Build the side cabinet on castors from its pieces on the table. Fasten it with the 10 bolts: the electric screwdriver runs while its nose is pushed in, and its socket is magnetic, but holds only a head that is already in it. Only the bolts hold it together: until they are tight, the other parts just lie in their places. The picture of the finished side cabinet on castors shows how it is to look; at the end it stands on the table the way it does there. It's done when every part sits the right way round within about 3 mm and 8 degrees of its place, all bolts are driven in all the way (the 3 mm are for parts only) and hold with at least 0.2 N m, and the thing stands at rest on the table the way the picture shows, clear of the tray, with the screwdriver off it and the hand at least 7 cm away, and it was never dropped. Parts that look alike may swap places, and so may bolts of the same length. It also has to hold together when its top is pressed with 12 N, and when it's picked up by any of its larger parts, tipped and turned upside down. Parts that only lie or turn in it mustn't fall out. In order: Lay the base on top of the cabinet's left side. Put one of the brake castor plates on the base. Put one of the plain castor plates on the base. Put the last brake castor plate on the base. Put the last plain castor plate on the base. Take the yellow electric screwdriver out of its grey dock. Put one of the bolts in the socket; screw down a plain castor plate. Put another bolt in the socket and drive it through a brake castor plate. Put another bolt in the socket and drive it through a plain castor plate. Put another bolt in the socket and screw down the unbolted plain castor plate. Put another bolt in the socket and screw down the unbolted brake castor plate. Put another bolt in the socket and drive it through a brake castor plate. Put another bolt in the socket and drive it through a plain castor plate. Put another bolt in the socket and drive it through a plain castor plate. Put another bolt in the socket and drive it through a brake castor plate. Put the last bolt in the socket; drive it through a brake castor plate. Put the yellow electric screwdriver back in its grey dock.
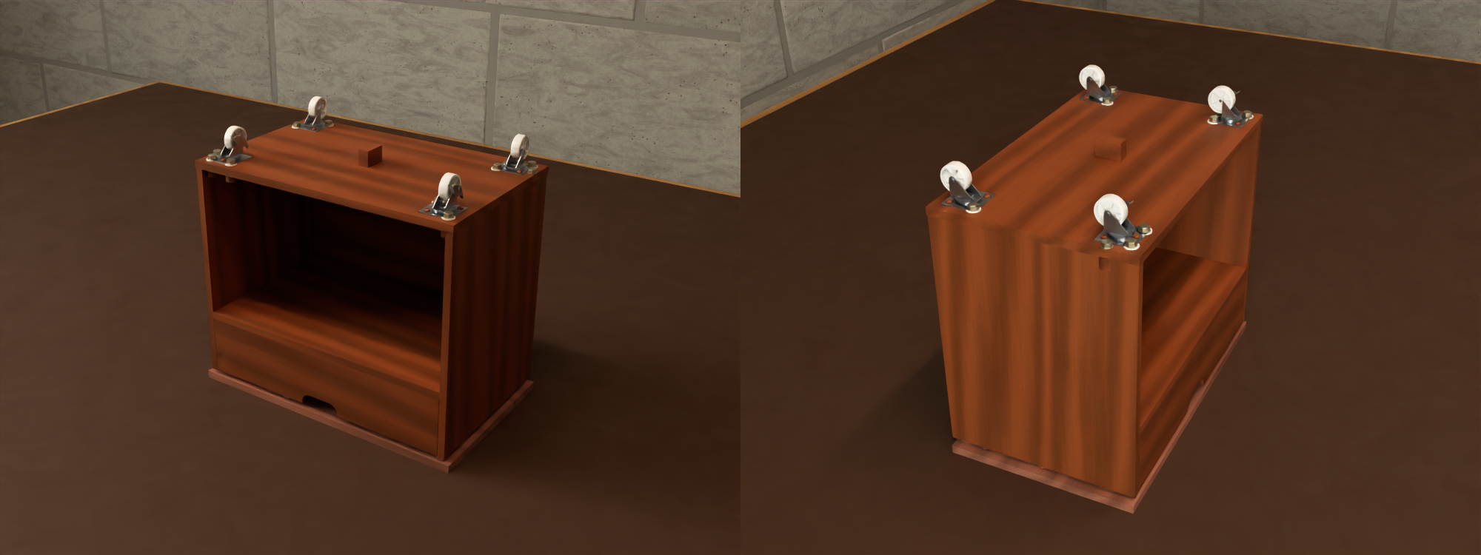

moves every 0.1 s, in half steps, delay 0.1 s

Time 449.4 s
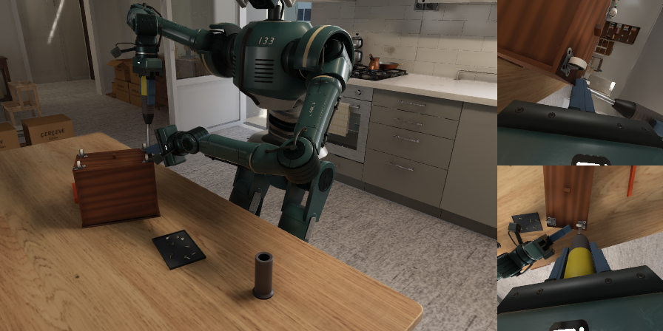C523 R424567524495600493440503580037e404508599 L423600514425533557474406520000e528580442

hold
R500496500
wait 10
R500494500
R500494500503498499500
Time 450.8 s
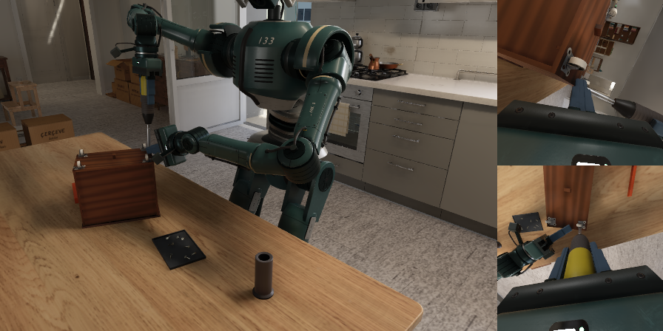C523 R424567524496600492440504580037e404508600 L423600514425533557474406520000e528580442

R501492503501494498500
R501492503501498498500
R502490501503504499500
R502490501503506499500
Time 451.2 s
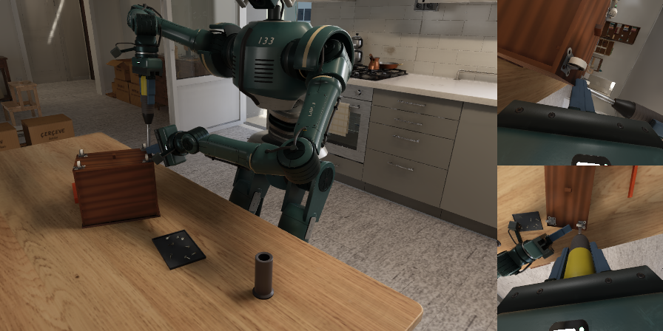C523 R424567524496600492439504579037e404508601 L423600514425533557474406520000e528580442

hold
R502488501
R503490499503498499500
hold
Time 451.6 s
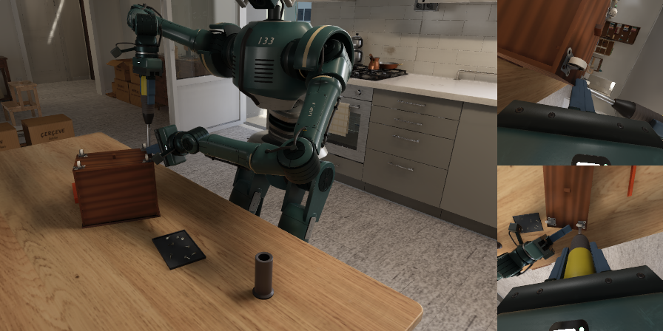C523 R424567524495600492440504580037e404508600 L423600514425533557474406520000e528580442

hold
hold
hold
hold
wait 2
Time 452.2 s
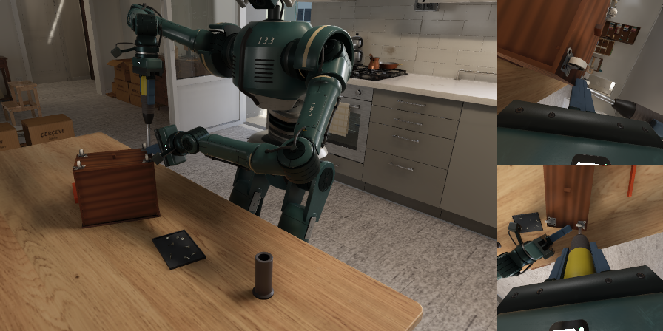C523 R424567524495600492440503580037e404508600 L423600514425533557474406520000e528580442

hold
hold
hold
hold
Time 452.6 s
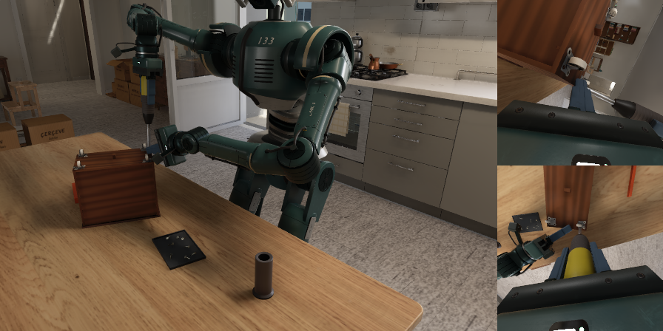C523 R424567524495600492440503580037e404508600 L423600514425533557474406520000e528580442

hold
hold
hold
hold
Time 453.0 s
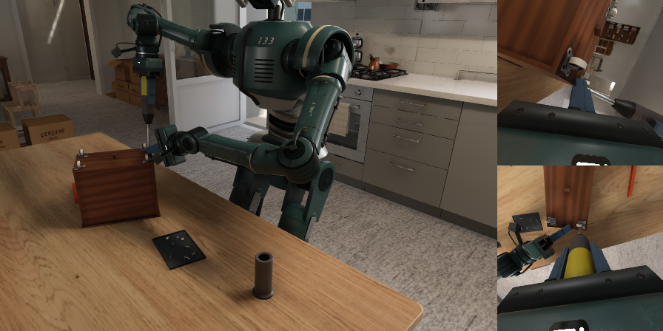C523 R424567524495600492440503580037e404508600 L423600514425533557474406520000e528580442

hold
hold
hold
hold
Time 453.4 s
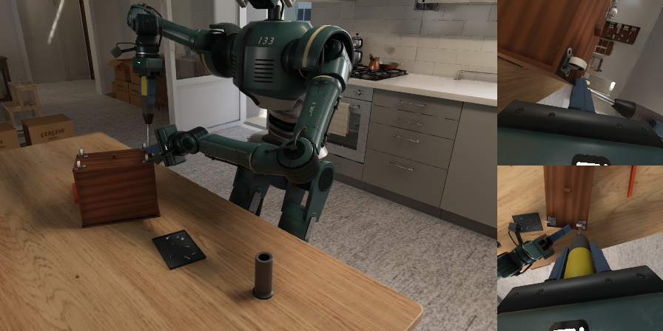C523 R424567524495600492440503580037e404508600 L423600514425533557474406520000e528580442

hold
hold
hold
hold
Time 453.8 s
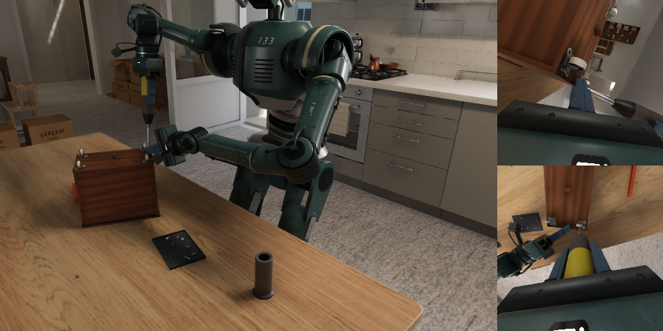C523 R424567524495600492440503580037e404508600 L423600514425533557474406520000e528580442

hold
hold
R500490500
hold
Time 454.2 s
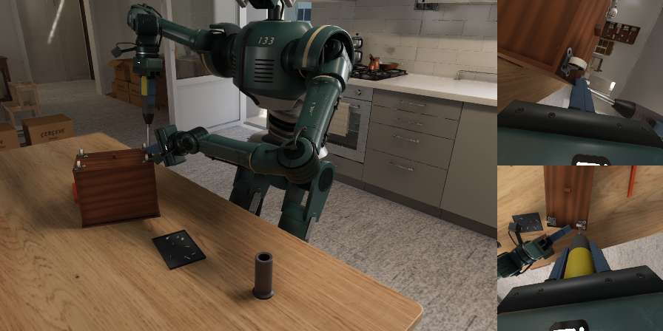C523 R424567524495600492440503580037e404508600 L423600514425533557474406520000e528580442

hold
hold
hold
hold
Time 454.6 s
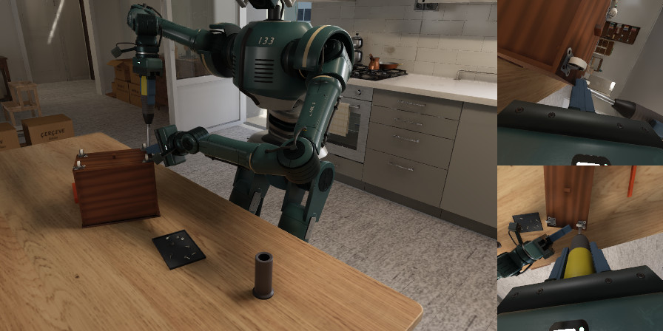C523 R424567524495600492439503580037e404508600 L423600514425533557474406520000e528580442

hold
hold
hold
hold
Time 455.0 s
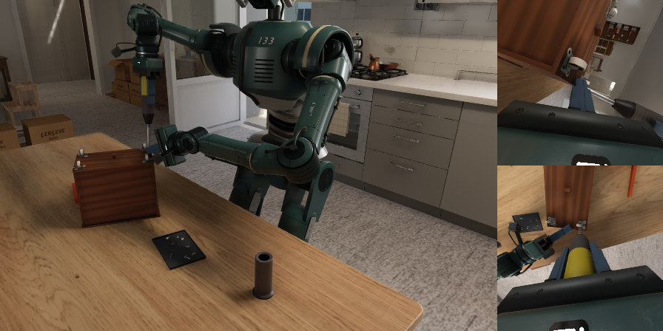C523 R424567524495600492440503580037e404508600 L423600514425533557474406520000e528580442

hold
hold
R500492500
R500494500
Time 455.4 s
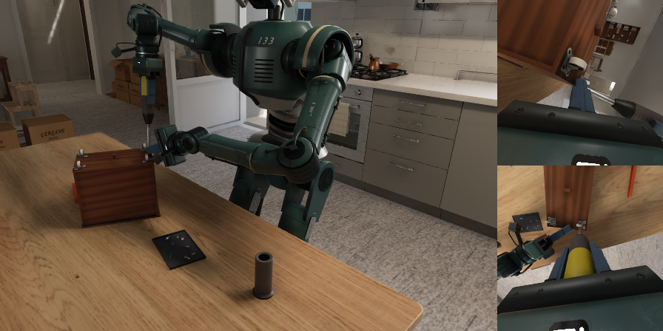C523 R424567524495600492440503580037e404508600 L423600514425533557474406520000e528580442

hold
R500496500
hold
hold
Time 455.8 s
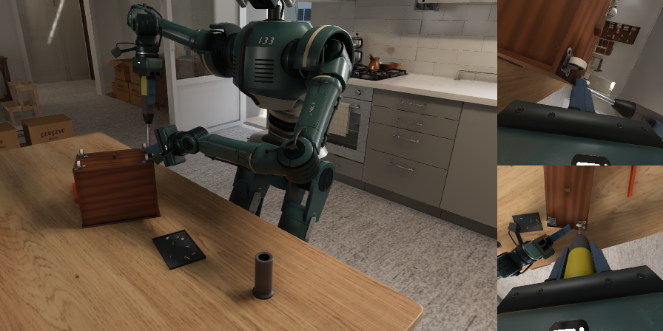C523 R424567524495600492440503580037e404508600 L423600514425533557474406520000e527580442

hold
hold
hold
hold
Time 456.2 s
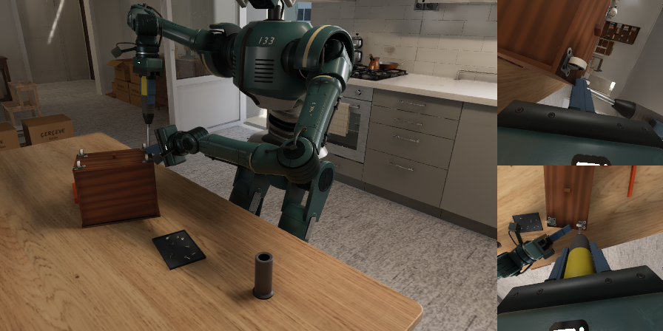C523 R424567524495600492440503580037e404508600 L423600514425533557474406520000e527580442

hold
hold
hold
hold
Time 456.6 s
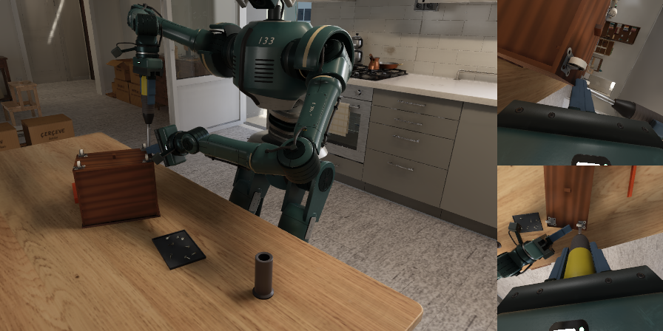C523 R424567524495600492440503580037e404508600 L423600514425533557474406520000e527580442

hold
hold
hold
hold
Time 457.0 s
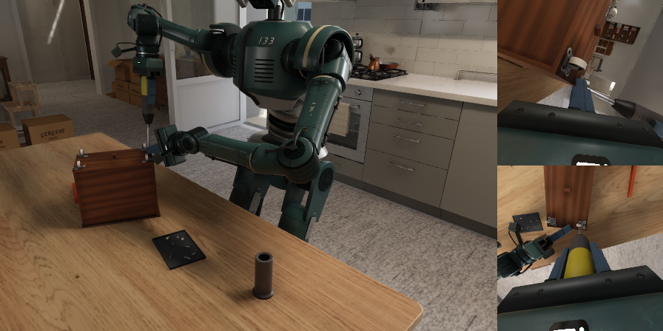C523 R424567524495600492440503580037e404508600 L423600514425533557474406520000e527580442

hold
hold
hold
hold
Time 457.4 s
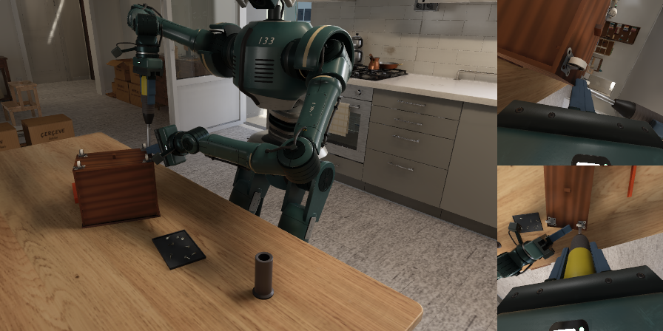C523 R424567524495600492439503579037e404508600 L423600514425533557474406520000e527580442

R496496499
hold
hold
hold
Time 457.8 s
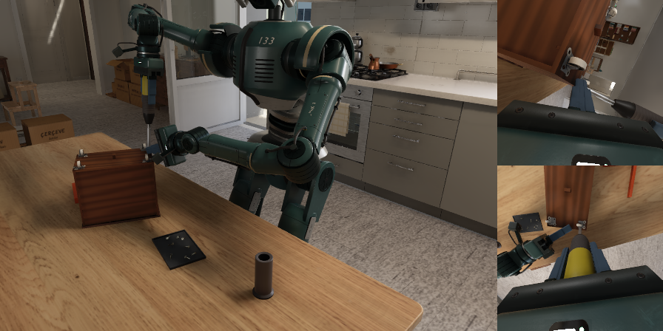C523 R424567524494599491439503579037e404508600 L423600514425533557474406520000e527580442

hold
hold
hold
hold
